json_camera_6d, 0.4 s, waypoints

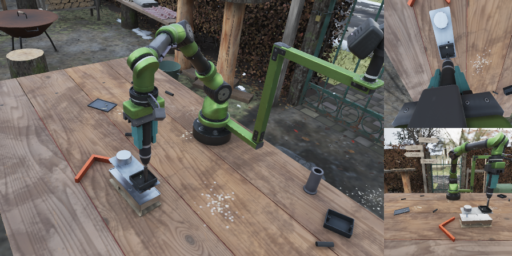R -127 32 810, -7 82 56, 75 -33 57, 33. Camera 756, 7 -82 -56
{"arm": {"position": [-0.127, 0.032, 0.810], "rotation": [-0.654, -0.465, 0.597, 0.754, -0.327, 0.570], "gripper": 0.033}}

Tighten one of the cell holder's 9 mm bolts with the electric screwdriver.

{"arm": {"position": [-0.127, 0.036, 0.812], "rotation": [-0.661, -0.464, 0.589, 0.747, -0.333, 0.576], "gripper": 0.023}}
